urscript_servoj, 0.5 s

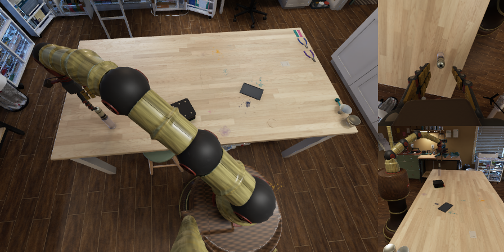R joints -51 57 -3 56 1 69 123, 534 629 280, -1 1 -100, -95 -31 1, 62. Torso joints 278. Base. Camera 39 195 986, 41 -4 -91, -9 -100 1
servoj([-0.8892, 1.0025, -0.0602, 0.9790, 0.0226, 1.2120, 2.1410])
rq_move(135)
set_torso([0.278])
set_base([0.000, 0.000, 0.0000])

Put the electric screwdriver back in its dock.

halt
